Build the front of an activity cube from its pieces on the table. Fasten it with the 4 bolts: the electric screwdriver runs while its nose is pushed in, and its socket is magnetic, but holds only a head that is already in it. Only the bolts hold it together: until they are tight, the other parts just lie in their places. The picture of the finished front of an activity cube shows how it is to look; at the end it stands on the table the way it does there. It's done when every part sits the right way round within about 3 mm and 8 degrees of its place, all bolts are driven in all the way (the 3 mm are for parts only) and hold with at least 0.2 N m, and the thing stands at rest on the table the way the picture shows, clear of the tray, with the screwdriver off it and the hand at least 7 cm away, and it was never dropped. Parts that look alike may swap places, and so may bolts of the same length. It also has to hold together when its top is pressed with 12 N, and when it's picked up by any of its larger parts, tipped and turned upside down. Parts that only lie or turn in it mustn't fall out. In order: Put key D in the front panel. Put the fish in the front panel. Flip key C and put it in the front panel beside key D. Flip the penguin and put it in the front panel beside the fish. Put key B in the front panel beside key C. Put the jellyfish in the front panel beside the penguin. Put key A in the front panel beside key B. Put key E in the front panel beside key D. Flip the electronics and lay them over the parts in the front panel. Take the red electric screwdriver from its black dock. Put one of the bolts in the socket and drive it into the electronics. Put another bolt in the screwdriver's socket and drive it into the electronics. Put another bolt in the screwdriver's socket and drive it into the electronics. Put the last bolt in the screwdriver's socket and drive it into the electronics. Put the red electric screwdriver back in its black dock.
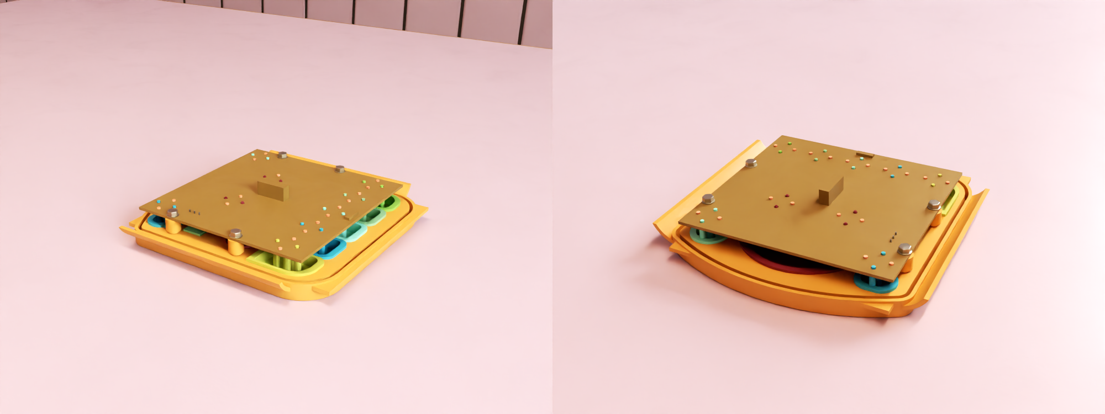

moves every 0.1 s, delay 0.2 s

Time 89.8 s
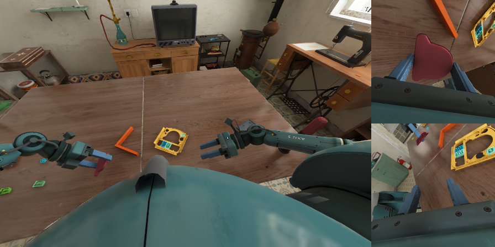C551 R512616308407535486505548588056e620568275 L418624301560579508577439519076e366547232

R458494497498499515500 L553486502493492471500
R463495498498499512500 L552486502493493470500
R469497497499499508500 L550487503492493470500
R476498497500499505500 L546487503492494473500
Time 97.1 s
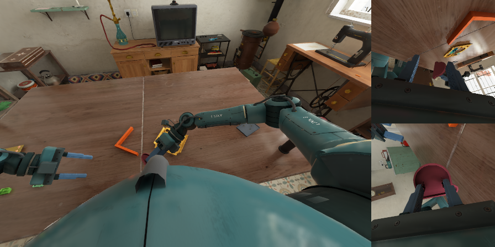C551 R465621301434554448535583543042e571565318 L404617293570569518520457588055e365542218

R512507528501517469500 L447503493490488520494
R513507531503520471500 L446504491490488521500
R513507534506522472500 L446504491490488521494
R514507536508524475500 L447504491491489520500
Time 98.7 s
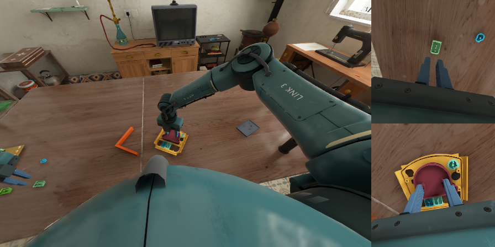C551 R482635341500600501594500466042e541537324 L348625282500600500494500600014e365540217

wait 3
R500501500500501500500
R500502499500502500500
R501503499500502500500
hold
R500501500
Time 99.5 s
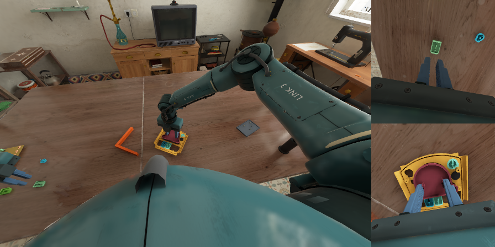C551 R482636341500600501594500465042e541537324 L348625282500600500494500600014e365540217

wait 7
R500500500500500500490
R500501500
R500502500
R500503500
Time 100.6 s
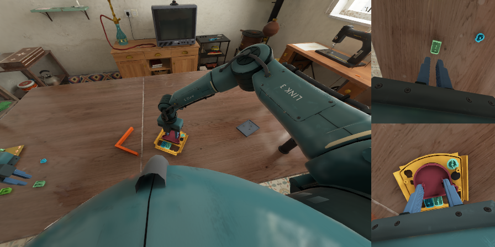C551 R482636341500600501593500464042e541537324 L348625282500600500494500600014e365540217

R500503500
R500502500
R500502500
R500502500
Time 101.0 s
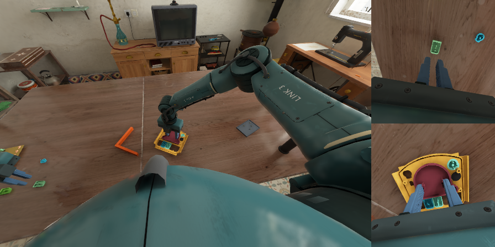C551 R482638341500600501593500464042e540538324 L348625282500600500494500600014e365540217

R499502500
R499502500
R500502500
R500503500
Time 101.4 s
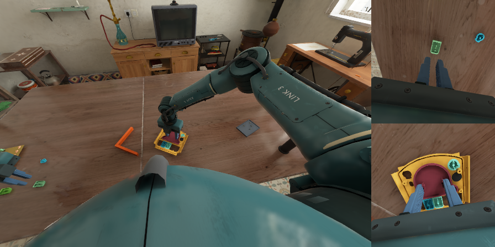C551 R482638341500600501593500464042e540539324 L348625282500600500494500600014e365540217

R500503500
R500502500
R500502500
R500503500
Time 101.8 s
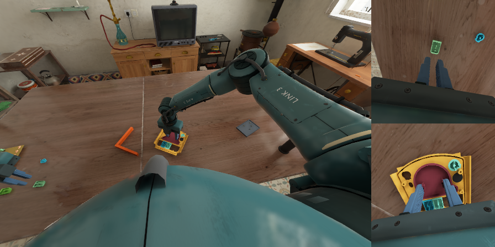C551 R482640341500600501593500464042e540540324 L348625282500600500494500600014e365540217

hold
hold
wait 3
Re511517501
hold
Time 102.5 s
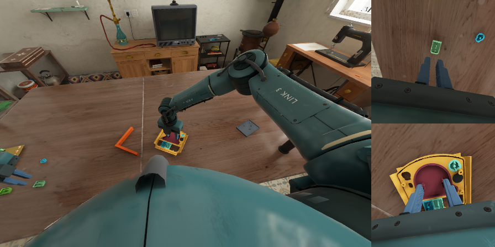C551 R482640341500600501593500464042e539540324 L348625283500600500494500600014e365540217

R500502500500500500514
R500502500500500500506
hold
hold
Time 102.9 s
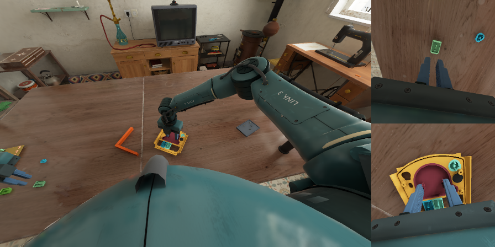C551 R481640341501600501593500464045e542544324 L348625283500600500494500600014e365540217

hold
hold
R500498500
R500493500
R500486500
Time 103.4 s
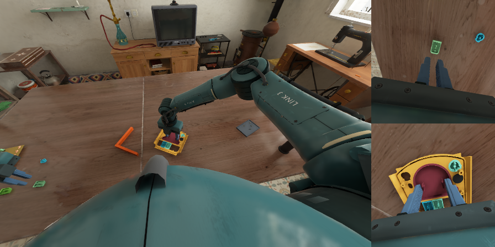C551 R482640341500600501593500464048e542544324 L348625282500600500494500600014e365540217

R500481500
R500479500
R500483500
R500488501
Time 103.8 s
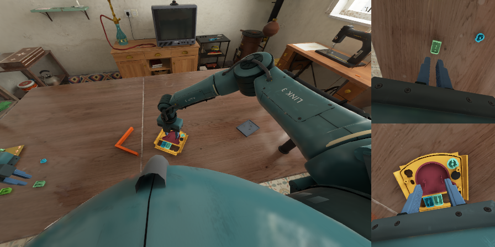C551 R481635341500600501593500464048e544541324 L348625282500600500494500600014e365540217

R500495500
hold
hold
hold
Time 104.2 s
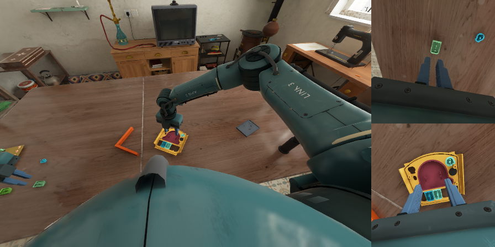C551 R482629341500600501593500464048e545537325 L348625282500600500494500600014e365540217

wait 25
L498505501
L495512502
L494518502
L494521501
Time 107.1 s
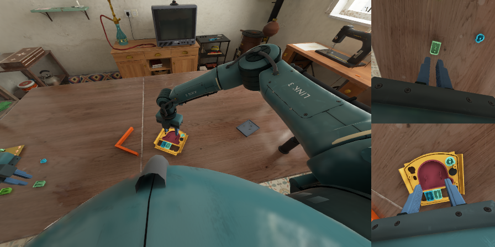C551 R482630341500600501593500464048e545537325 L347627283500600500494500600014e365540217

L495520501
L497517501
L499513500
L500510500
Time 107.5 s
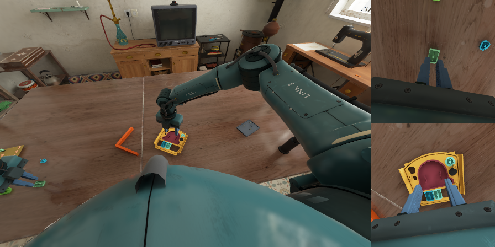C551 R482630341500600501593500464048e545537325 L345635283500600500494500600014e365544221

L500507500
L500505500
hold
hold
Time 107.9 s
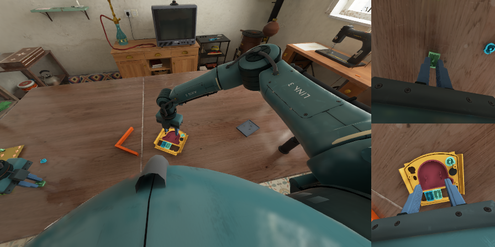C551 R482630341500600501593500464048e545537325 L345639283500600500494500600014e365546223

L500500500500500500494
hold
hold
L500500500500500500497
hold
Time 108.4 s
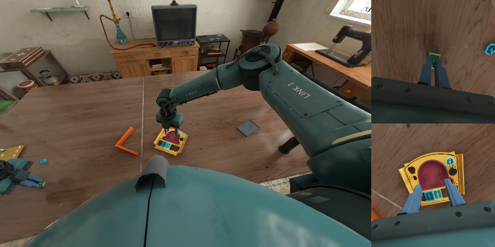C551 R482630341500600501593500464048e545537325 L344640283500600500494500600005e365546223

hold
hold
L500500500500500500497
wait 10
R502500500 L500498500
R507499501 L501492500
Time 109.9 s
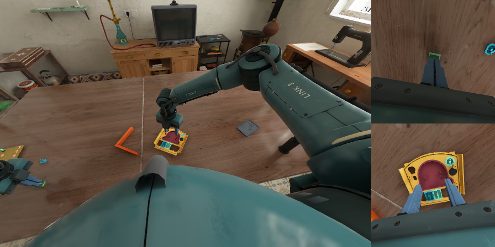C551 R482630341500600501593500464048e545537325 L344640283500600500494500600002e365546223

R514498502 L504485501500502501500
R523498503 L514480504500506500500
R532498504 L526480508500511500500
R540497506 L538487512500515500500
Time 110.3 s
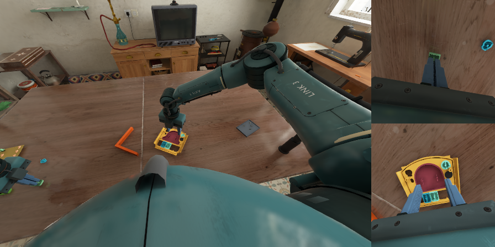C551 R486629342500600501593500464048e548536325 L346635284499600500496500600002e365545222

R545497507 L546494514499518500500
R546497507499500500500 L549498515499520500500
R547496507 L549499515500521500500
R547496507 L549499515500521499500
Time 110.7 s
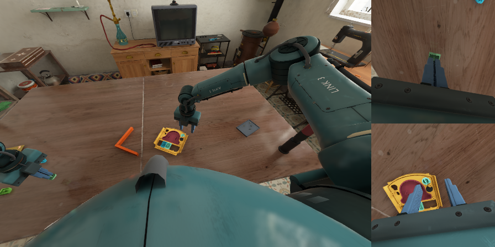C551 R504628344500600501593500464048e562533325 L363630289499600500521501598002e365544221

R547497506 L549498515500520499500
R546497507e540503486 L548499515500520500500
R546497508 L548500515500520500500
R546497507 L549500514500520500500
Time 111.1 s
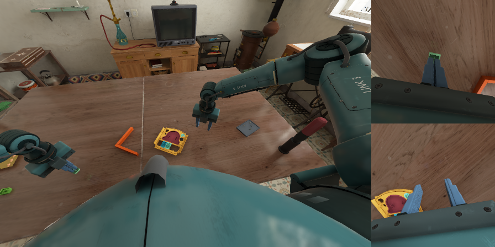C551 R524626347500600500593500464048e580531321 L385630296499600500550500587002e365548228

R544497506499500500500 L549500514500520500500
R539498506e528506482 L549500515501520500500
R532499505 L548500515500520499500e511513534
R523498503e516504489 L549499515500521499500
